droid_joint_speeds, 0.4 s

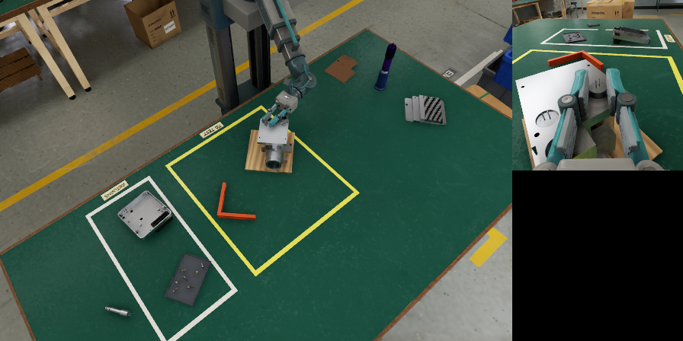R joints 17 65 44 41 -103 -63 -62, 572 -366 129, 22 -98 -1, -98 -22 0, 19. Torso joints 635. Base. Camera 1279 -927 1185, -45 31 -84, 62 78 -5

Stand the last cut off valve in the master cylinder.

[0.00, 0.00, 0.000, 0.000, 0.00, 0.00, 0.00, 0.65, 0.000, 0.000, 0.000, 0.000]
